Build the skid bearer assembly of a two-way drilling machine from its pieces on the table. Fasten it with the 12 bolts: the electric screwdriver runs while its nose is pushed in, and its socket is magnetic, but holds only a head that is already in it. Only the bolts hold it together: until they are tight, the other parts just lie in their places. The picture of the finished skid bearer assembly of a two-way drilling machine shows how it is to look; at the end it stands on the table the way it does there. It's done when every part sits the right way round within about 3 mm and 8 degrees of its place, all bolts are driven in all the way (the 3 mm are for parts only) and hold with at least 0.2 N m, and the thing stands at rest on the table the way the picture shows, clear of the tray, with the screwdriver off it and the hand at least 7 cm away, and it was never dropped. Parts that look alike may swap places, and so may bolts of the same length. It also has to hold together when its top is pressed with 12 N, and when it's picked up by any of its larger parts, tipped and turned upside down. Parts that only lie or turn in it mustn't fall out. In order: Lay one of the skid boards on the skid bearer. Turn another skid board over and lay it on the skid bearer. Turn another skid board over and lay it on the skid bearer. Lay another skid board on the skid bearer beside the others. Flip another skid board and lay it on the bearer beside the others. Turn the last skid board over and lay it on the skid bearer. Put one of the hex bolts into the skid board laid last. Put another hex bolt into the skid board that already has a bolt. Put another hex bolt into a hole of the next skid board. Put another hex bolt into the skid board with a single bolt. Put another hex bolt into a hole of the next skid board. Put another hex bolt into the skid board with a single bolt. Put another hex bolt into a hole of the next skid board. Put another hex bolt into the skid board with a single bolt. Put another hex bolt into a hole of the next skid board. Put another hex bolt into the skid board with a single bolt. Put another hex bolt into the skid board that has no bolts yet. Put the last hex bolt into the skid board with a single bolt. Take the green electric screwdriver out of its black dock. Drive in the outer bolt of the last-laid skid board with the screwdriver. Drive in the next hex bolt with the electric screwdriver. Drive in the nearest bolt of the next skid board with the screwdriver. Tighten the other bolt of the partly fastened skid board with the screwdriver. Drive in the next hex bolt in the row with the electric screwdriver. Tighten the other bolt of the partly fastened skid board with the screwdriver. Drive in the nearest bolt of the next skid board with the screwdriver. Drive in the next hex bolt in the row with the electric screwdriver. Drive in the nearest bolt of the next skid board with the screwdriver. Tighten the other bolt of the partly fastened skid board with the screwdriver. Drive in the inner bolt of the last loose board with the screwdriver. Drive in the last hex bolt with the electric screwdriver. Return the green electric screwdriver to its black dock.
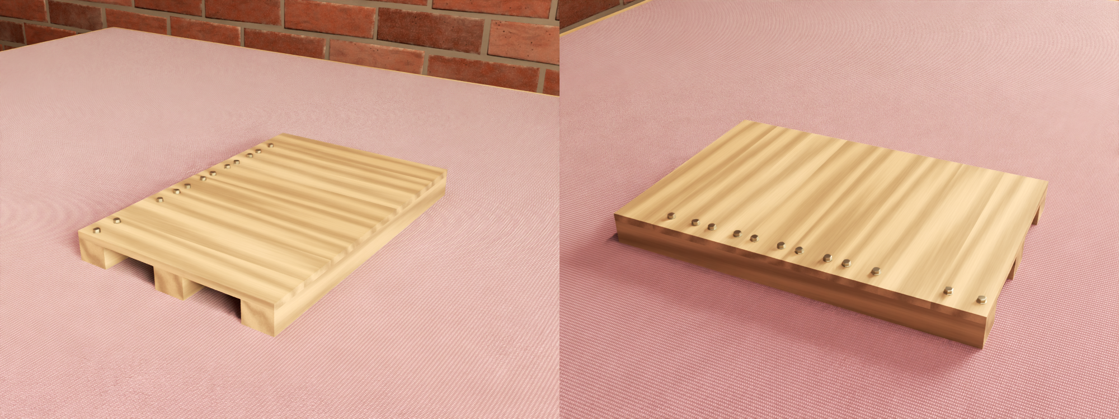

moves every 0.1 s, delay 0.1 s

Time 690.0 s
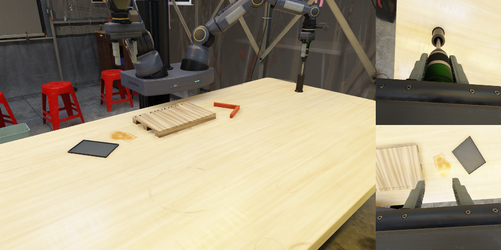C523 R443548493500600499422499437050e422467565 L661570651499600500435500424038e585492649

L499526500
L499527500
L499524501
L499520501
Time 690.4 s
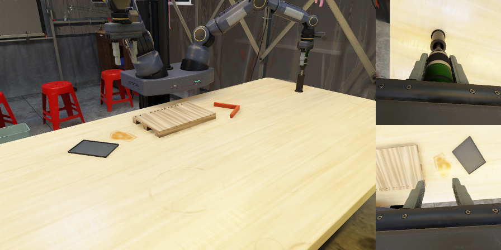C523 R443548493500600499422499437050e422467565 L661582651500600500435500424038e587496648

L499514500
L499509500
L499505500
L499504500
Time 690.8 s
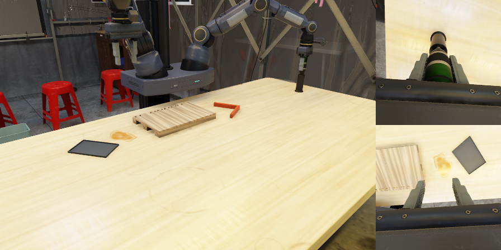C523 R443548493500600499422499437050e422467565 L661589651500600500435500424038e589499648

L498503500
L498501501
L499500500
L499499500
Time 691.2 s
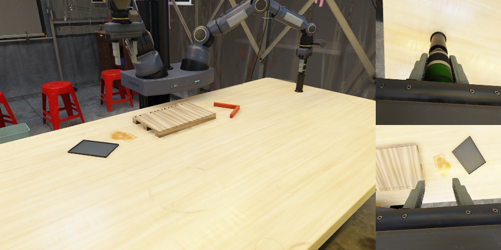C523 R443548493500600499422499437050e422467565 L661590651500600500435500424038e589499648

hold
L499498500500500500500
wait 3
L499499500500500500524
hold
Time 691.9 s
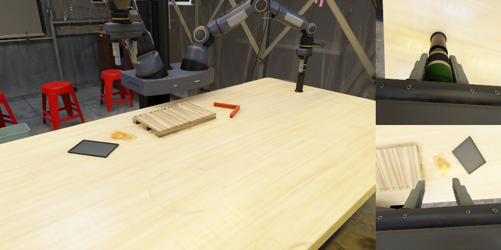C523 R443548493500600499422499437050e422467565 L661591651500600501435500424038e590500647

hold
hold
hold
hold
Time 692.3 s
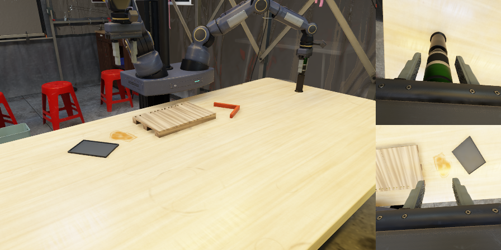C523 R443548493500600499422499437050e422467565 L661590651499600501435500424062e590500647

L499498501
L499494501
L499487500
L499479500
L500472501
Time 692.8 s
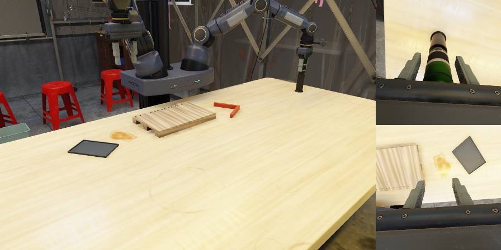C523 R443548493500600499422499437050e422467565 L661588651499600501435500424062e589499648

L499466501
L497464501
L493466501
L487470501
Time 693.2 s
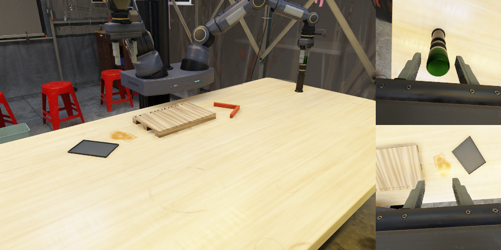C523 R443548493500600499422499437050e422467565 L660575651500600501435500424062e586494649

L480475502
L476480503
L475486502e480479501
L479491501
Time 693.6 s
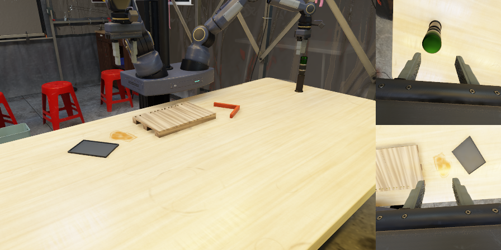C523 R443548493500600499422499437050e422467565 L654565652500600501435500424062e578485651

L484494500
L491495501
hold
L498499501
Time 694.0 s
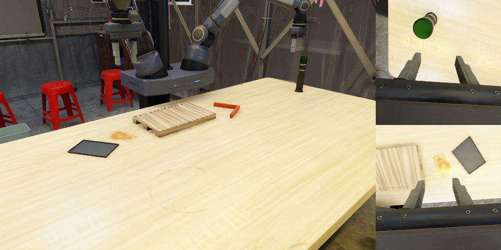C523 R443548493500600499422499437050e422467565 L647562652500600501435500424062e573479651

hold
hold
hold
hold
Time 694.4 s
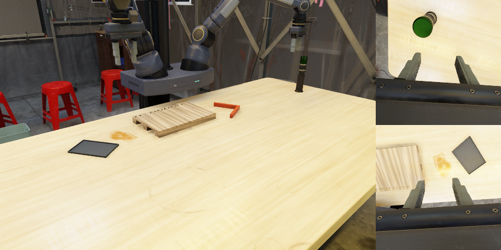C523 R443548493500600499422499437050e422467565 L647562652499600501435500424062e573479651

hold
hold
hold
hold
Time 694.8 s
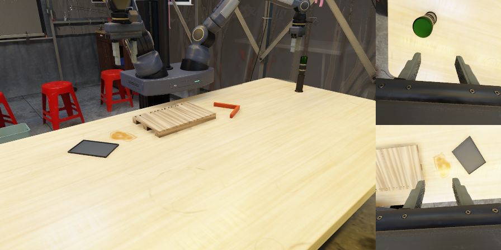C523 R443548493500600499422499437050e422467565 L647562652499600501435500424062e573479651

done
